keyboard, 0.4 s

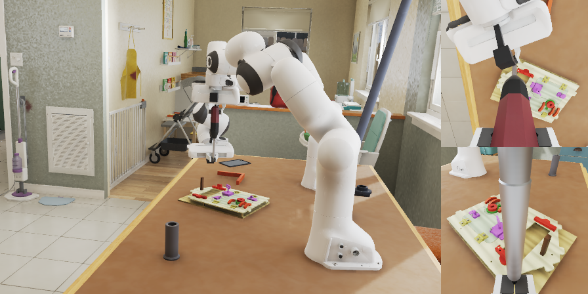R -13 461 1837, 17 32 -93, -98 0 -18, 1. L -12 249 1823, 0 100 2, 99 0 -16, 34. Camera 590, 1 22 98, 100 -4 0

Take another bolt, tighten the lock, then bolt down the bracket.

R> x1 L> f2 w1 x34
